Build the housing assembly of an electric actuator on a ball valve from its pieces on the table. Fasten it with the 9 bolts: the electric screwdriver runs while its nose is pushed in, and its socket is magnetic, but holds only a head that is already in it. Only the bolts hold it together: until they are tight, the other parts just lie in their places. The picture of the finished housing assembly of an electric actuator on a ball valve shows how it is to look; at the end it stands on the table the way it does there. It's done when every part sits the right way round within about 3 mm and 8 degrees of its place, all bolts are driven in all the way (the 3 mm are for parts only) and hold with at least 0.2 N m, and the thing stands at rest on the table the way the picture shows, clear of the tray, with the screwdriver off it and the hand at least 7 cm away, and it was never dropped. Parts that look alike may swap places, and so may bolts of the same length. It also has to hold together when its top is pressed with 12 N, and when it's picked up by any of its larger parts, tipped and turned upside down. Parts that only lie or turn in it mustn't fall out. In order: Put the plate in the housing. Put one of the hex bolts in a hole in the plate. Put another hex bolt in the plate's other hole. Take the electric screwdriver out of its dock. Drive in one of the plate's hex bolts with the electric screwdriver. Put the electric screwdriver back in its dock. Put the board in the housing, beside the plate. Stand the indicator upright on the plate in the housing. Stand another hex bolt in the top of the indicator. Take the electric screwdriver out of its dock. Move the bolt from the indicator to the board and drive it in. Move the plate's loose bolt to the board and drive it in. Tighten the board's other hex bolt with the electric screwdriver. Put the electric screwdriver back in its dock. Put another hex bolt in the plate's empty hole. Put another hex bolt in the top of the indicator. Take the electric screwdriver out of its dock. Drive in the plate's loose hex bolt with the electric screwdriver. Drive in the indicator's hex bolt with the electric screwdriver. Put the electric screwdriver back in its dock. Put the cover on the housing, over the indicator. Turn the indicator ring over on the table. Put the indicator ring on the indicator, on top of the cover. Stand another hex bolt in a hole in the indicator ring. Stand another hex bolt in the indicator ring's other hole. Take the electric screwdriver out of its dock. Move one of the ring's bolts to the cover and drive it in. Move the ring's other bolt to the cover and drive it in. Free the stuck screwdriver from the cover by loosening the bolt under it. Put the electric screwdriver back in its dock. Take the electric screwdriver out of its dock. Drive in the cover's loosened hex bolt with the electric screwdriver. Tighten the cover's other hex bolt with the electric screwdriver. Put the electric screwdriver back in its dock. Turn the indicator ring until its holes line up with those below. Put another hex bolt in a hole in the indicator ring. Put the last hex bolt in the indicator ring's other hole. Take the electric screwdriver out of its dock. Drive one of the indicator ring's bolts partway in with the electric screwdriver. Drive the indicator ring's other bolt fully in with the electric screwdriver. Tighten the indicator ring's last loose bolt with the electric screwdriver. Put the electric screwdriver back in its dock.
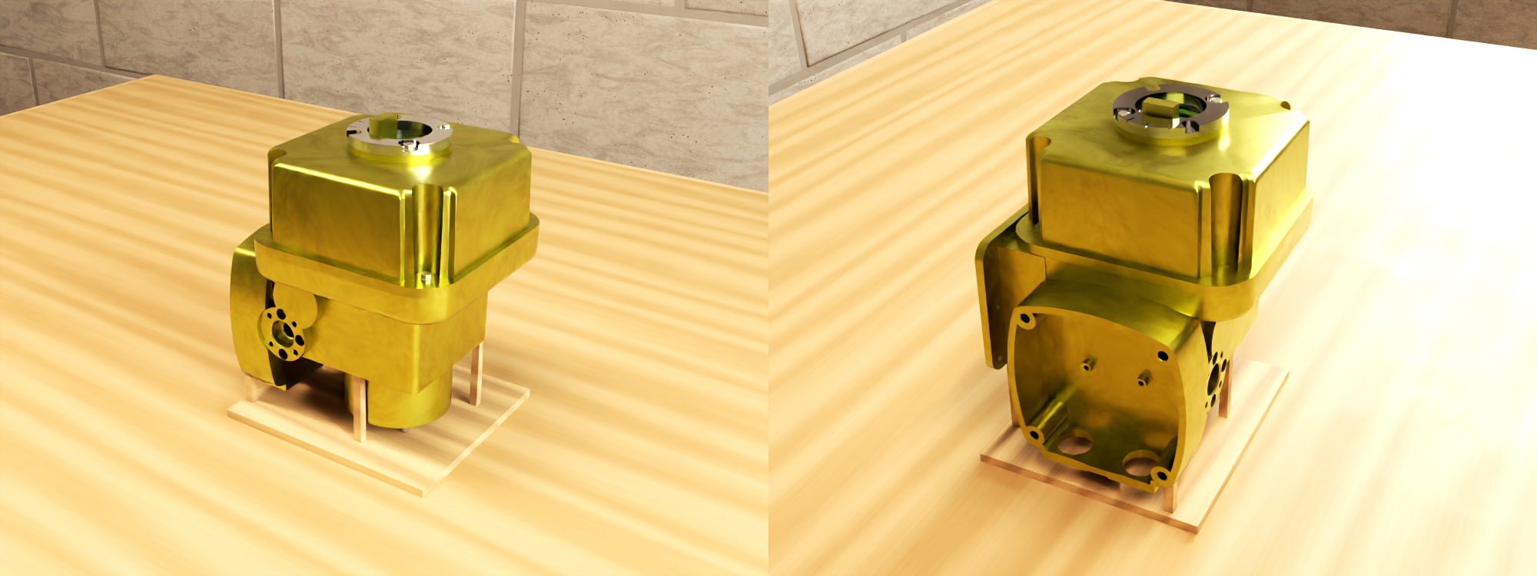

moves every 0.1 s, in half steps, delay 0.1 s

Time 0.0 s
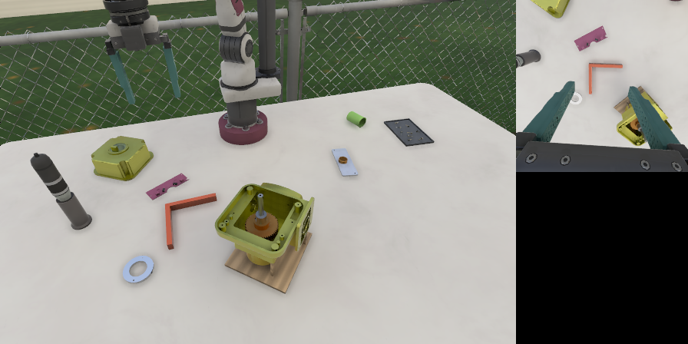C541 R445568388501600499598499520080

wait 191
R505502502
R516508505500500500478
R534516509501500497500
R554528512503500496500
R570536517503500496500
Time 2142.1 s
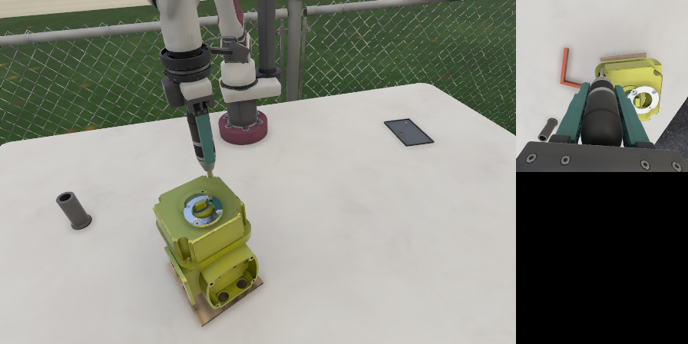C541 R474578354500600503540502408036

hold
hold
hold
hold
hold
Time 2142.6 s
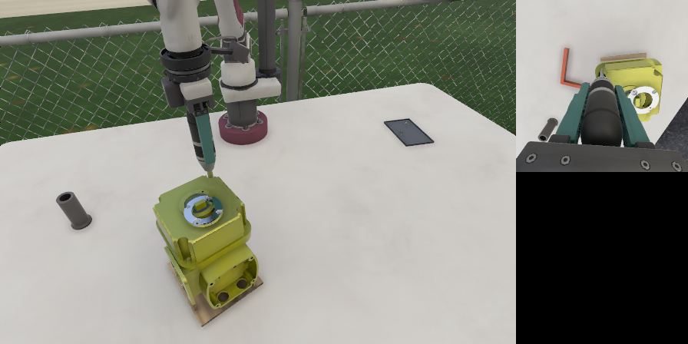C541 R474578354500600503540503408036

hold
hold
hold
hold
hold
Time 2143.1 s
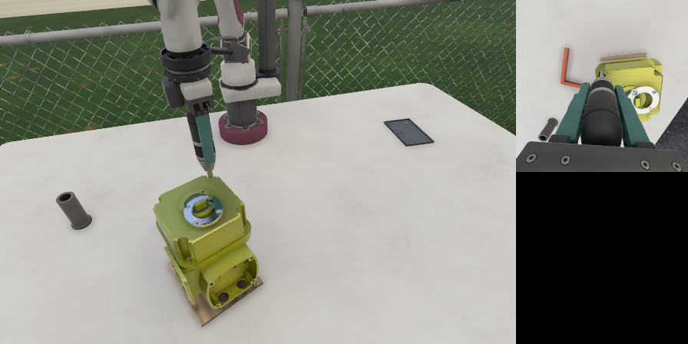C541 R474578354500600503540503409036

hold
hold
hold
hold
hold
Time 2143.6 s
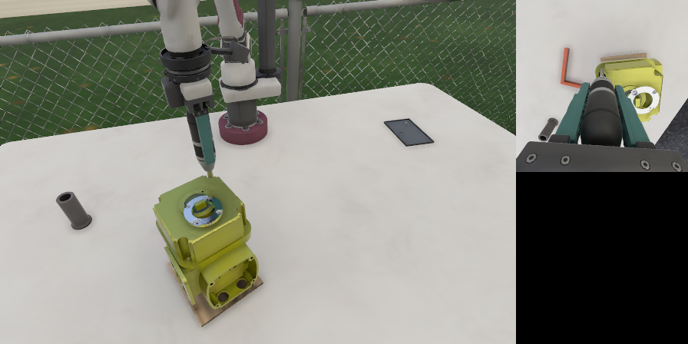C541 R474578354500600503540503409036

hold
hold
hold
hold
hold
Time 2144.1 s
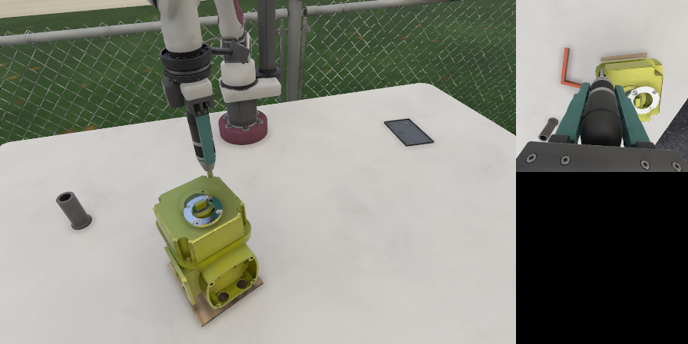C541 R474578354500600503540503409036

hold
hold
hold
hold
hold
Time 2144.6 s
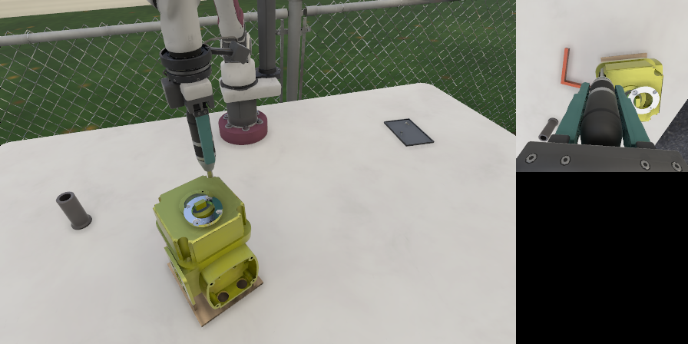C541 R474578354500600503540503409036

hold
hold
hold
hold
hold
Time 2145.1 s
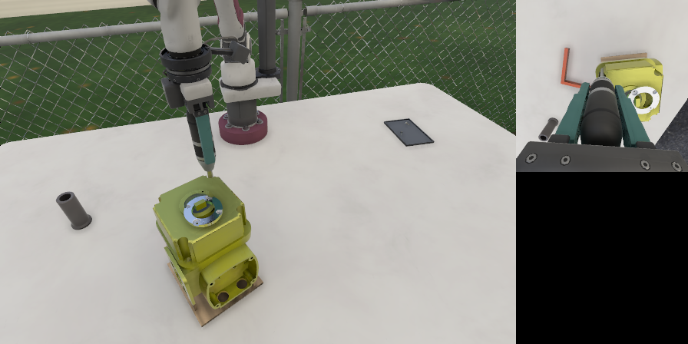C541 R474578354500600503540503409037

hold
hold
hold
hold
hold
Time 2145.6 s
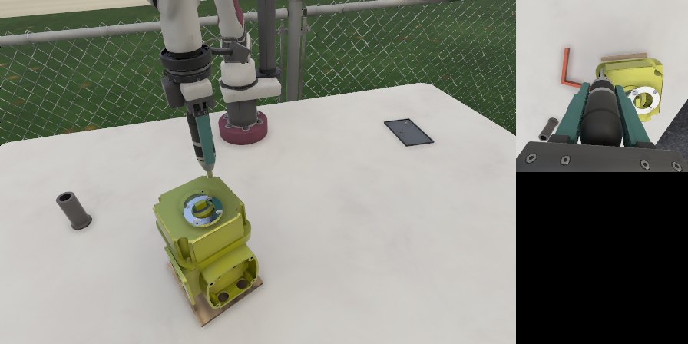C541 R474578354500600503540503409037

hold
hold
hold
hold
hold
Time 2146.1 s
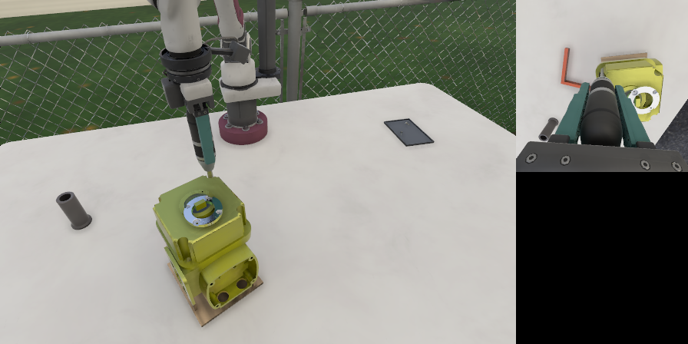C541 R474578354500600503540503409037

hold
hold
hold
hold
hold
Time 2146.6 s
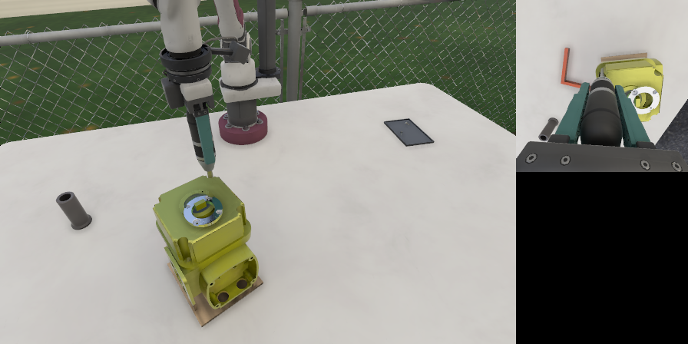C541 R474578354500600503540503409037

hold
hold
hold
hold
hold
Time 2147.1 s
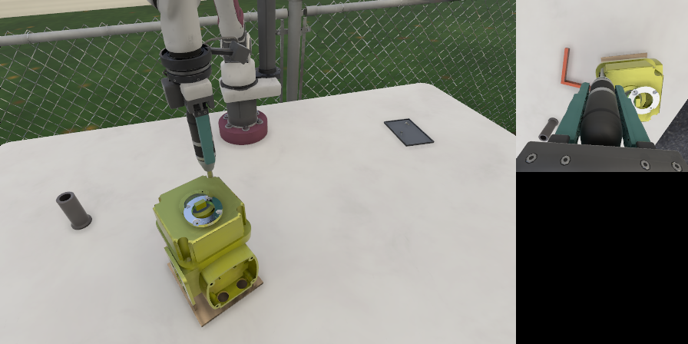C541 R474578354499600503540503409037

hold
hold
hold
hold
hold
